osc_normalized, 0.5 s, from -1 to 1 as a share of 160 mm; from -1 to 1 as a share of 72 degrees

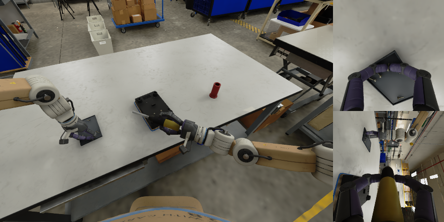R 403 32 158, 38 92 2, -1 -2 100, 23, tips 0 -22 130, 0 18 130. L 405 373 0, 0 0 -100, -1 100 0, 3, tips 0 10 128, 0 -9 129. Base. Head 0 50. Camera 101 1 574, 64 0 -77, 0 -100 0

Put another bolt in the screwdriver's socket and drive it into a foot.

[0.000, 0.000, 0.000, 0.000, 0.000, 0.000, 0.87, 0.000, 0.000, 0.000, 0.000, 0.000, 0.000, 0.004, -0.002, -0.003, 0.000, 0.000, 0.000, 1.00, 0.000, -0.013, 0.001, 0.000, 0.008, -0.002, 0.000, 0.000, 0.000, 0.000, 0.000]
